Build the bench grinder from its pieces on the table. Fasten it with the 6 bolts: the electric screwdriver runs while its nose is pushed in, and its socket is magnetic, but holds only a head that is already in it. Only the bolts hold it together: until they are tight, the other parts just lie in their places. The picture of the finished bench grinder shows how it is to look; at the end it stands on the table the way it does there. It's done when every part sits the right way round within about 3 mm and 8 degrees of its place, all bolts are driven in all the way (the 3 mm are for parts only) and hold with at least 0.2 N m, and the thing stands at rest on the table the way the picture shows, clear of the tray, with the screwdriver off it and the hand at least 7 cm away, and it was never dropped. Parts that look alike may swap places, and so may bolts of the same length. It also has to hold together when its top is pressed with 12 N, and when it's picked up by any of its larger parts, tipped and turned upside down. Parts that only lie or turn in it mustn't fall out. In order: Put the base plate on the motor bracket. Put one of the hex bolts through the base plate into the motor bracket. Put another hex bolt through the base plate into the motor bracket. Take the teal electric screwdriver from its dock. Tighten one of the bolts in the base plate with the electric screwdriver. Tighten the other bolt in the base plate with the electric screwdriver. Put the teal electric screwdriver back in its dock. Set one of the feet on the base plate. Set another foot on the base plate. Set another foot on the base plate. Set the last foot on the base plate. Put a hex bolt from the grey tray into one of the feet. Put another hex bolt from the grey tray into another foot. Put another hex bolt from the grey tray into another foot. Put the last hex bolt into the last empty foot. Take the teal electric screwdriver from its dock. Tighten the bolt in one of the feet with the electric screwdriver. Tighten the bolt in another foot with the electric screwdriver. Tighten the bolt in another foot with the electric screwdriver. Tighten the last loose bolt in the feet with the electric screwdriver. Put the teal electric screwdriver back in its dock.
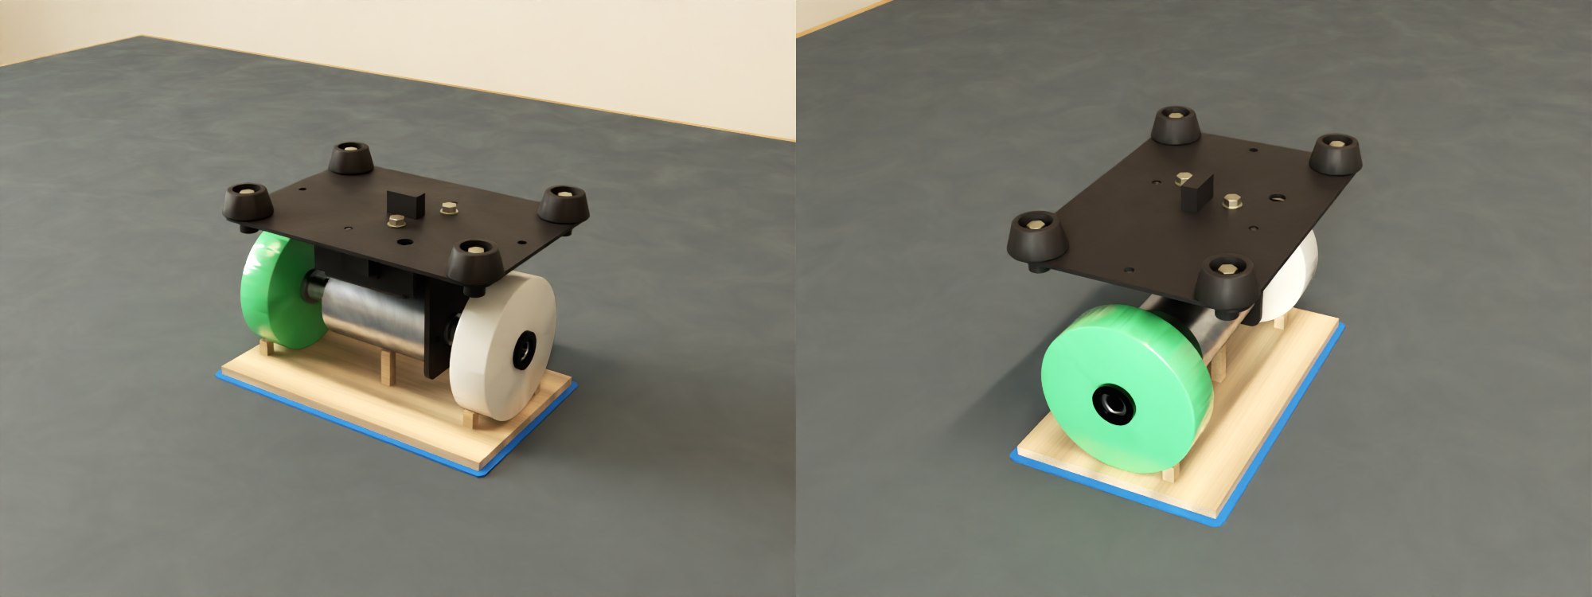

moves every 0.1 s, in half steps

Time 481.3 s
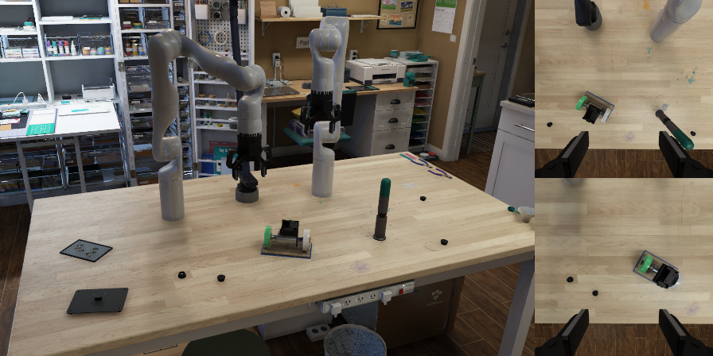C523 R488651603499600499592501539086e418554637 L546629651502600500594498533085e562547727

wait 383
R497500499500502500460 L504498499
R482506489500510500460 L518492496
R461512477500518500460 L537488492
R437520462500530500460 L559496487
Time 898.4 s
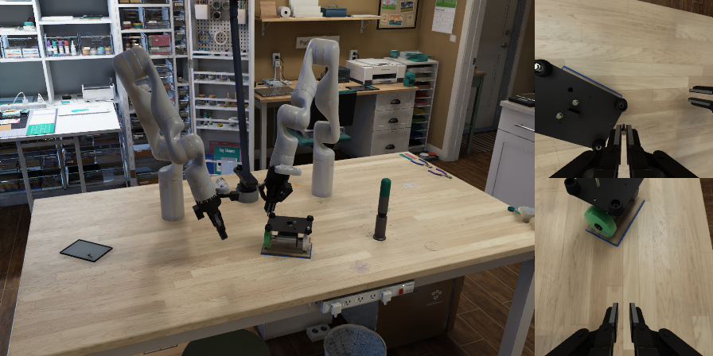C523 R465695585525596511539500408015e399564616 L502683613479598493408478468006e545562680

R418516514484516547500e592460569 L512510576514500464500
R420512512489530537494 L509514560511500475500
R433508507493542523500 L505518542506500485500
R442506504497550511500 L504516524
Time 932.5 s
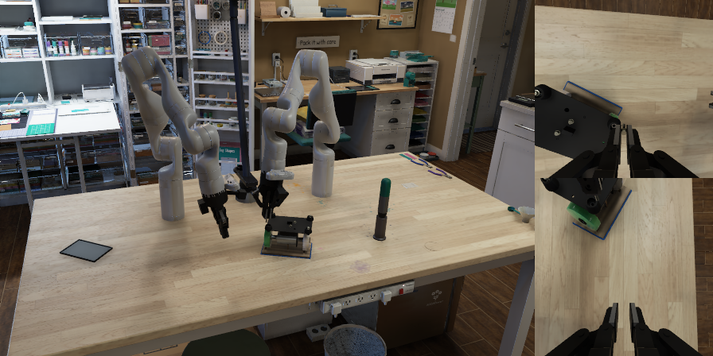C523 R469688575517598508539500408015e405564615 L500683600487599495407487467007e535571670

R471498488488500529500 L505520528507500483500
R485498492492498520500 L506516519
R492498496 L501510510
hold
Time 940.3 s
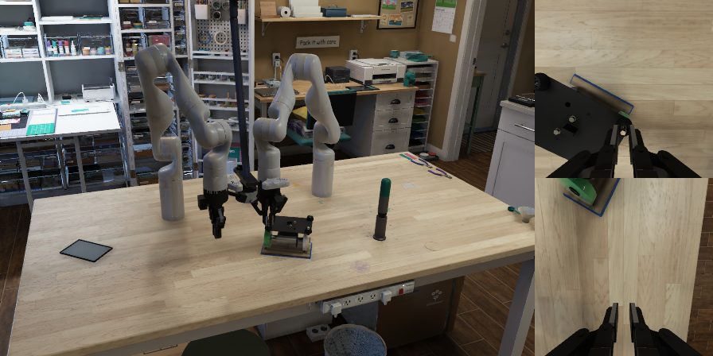C523 R464687573499600500540500408015e412563618 L501692605498600499406498467013e531574668

hold
hold
hold
L499498498
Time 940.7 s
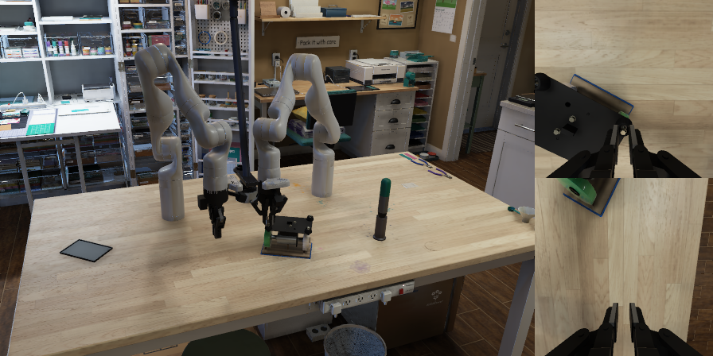C523 R464687573499600500540500408015e412563618 L501692605498600499406498467013e531574668

L499490498
L499484498
L499480498
L500486500
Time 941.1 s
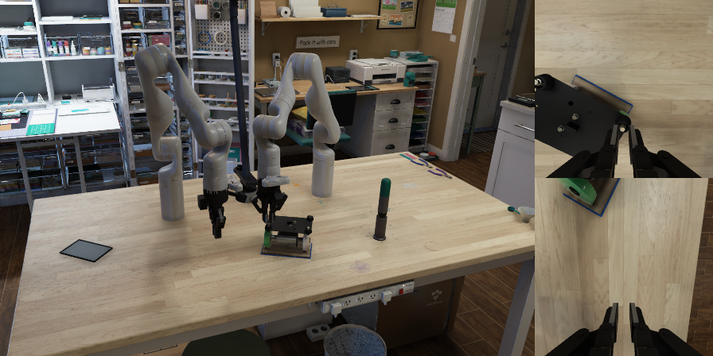C523 R464687573499600500540500408015e412563618 L501689605498600499406498467013e531573669

L500492500
hold
hold
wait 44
L501498502
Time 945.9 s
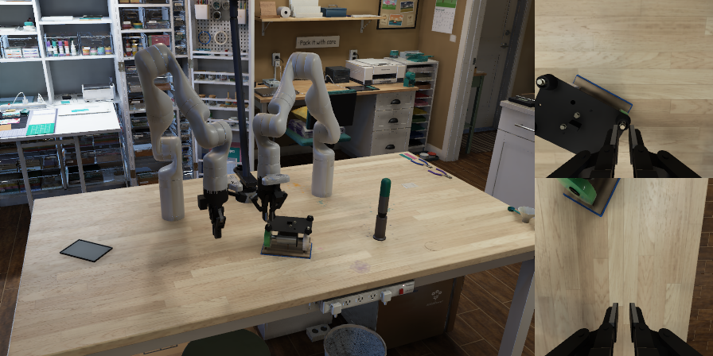C523 R464687573499600500540500408015e412563618 L501688605498600499406498467013e531573669

L508482504500504500500
L516460505500510500500
L533436506500516500500
L548426512500524500500
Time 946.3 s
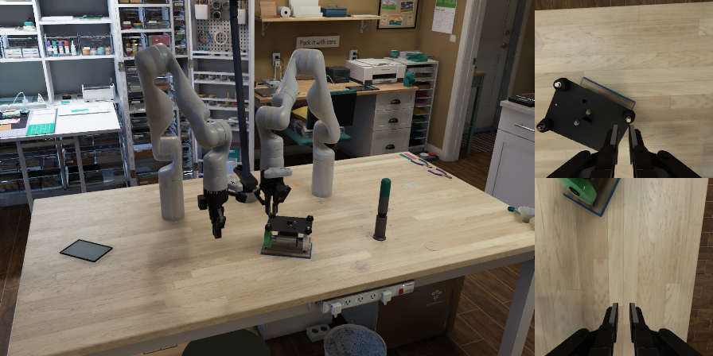C523 R464687573499600500540500408015e412563618 L504681606498600500404498473013e535569672

L569430518500532500500
L581444524500536500540
L589464528502538499540e570468534
L589476528500538500540
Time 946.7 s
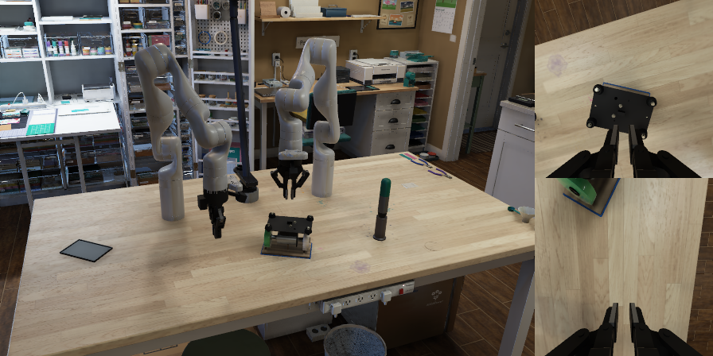C523 R464687573499600500540500408015e412563618 L520669611498600500400498498014e547561681

L589486528502536499540
L585484527502536499524
L589484528502538499500e559482531
L595484528500540500500e576484534
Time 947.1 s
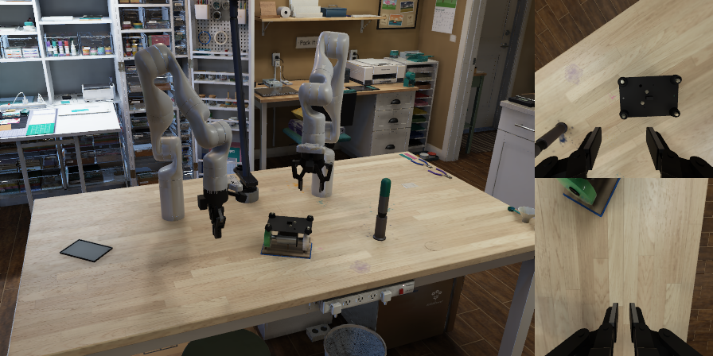C523 R464687573499600500540500408015e412563618 L539665617498600501403498525058e559557688

L600484530501540502500e583488536
L598484531501540502500e581492537
L598484531502540499500e579496535
L596484530502542499500e577500536
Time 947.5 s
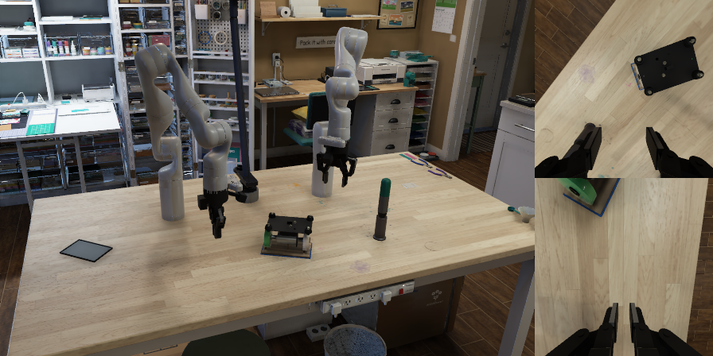C523 R464687573499600500540500408015e412563618 L559662623498600501415498553058e576555696

L595484528500542500500e577504536
L598484529500542500500e581508537
L600486528502542499500e585514535
L600486530503542501500e591522535
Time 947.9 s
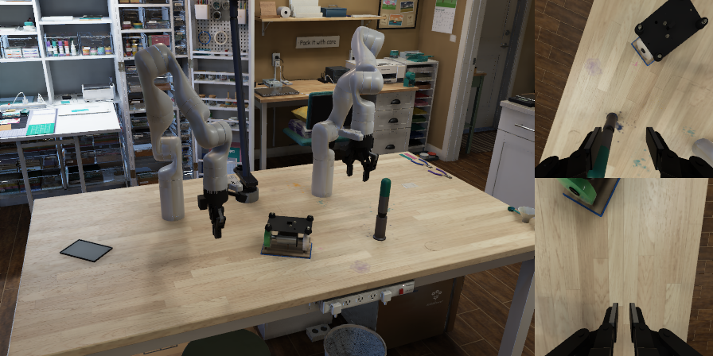C523 R464687573499600500540500408015e412563618 L580658629499600501436499577058e592556704

L597486532503542501500e590526538
L594492530500538500500
L580500526500530500500
L559506521502522499500
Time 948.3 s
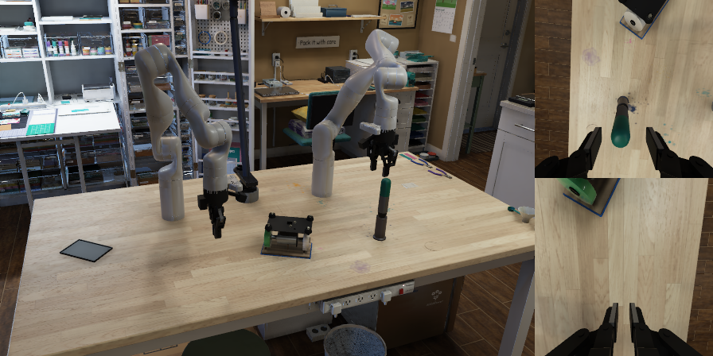C523 R464687573499600500540500408015e412563618 L599657636499600501459499591058e606560712

L538506513502514499500
L518504505
hold
hold
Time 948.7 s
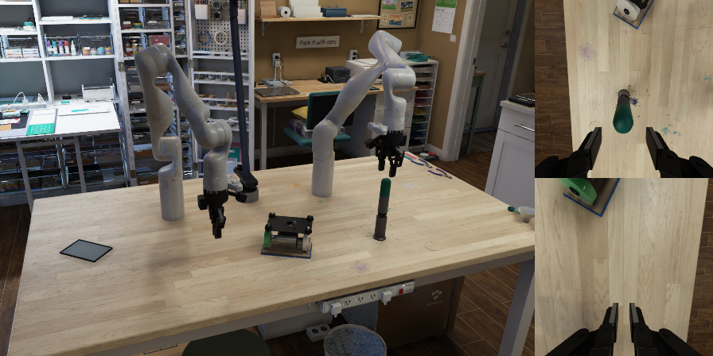C523 R464687573499600500540500408015e412563618 L604657637499600502465498594058e609561714

hold
hold
hold
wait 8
L500502500
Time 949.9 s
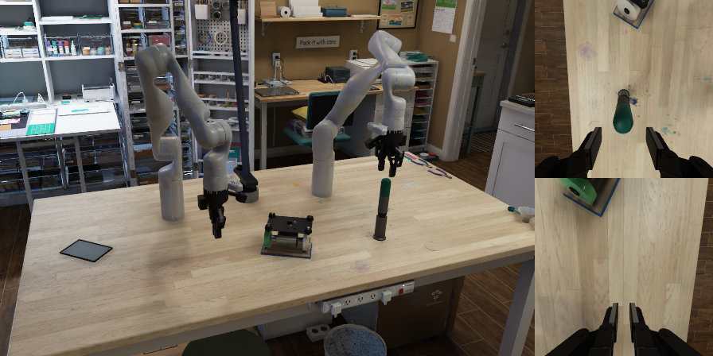C523 R464687573499600500540500408015e412563618 L604657637500600502465498594058e608561714

L502516499
L504536501500500500488
L504556501
L502566499
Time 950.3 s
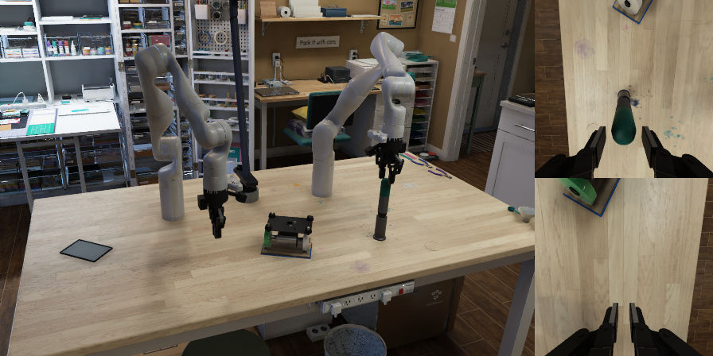C523 R464687573499600500540500408015e412563618 L605664637500600502465498594048e610562712

L500564500
L500552500
L500534500
L500522500
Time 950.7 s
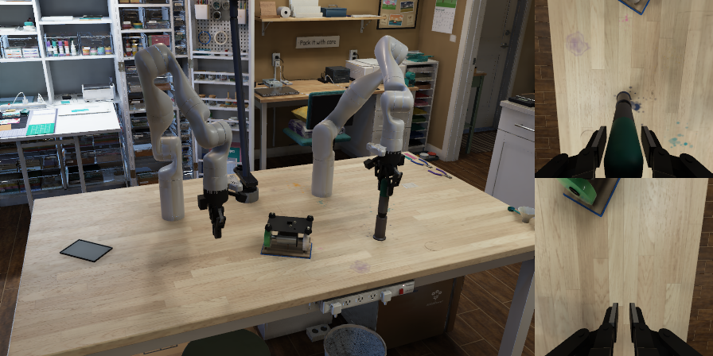C523 R464687573499600500540500408015e412563618 L605676637499600502465498594046e614565709

L500512500
L501512502
hold
hold
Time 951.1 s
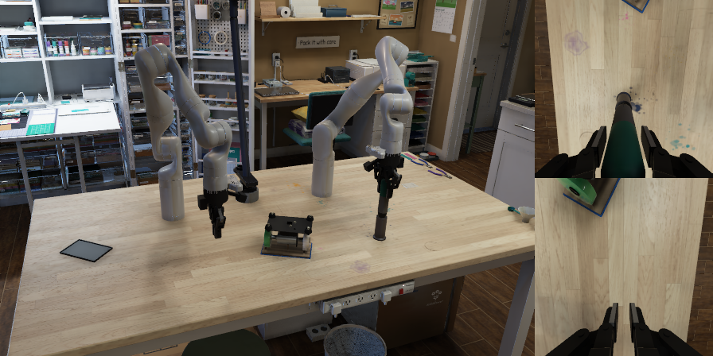C523 R464687573499600500540500408015e412563618 L605678637500600502465498594046e614566708

L500500500
hold
Le467482494
hold
hold
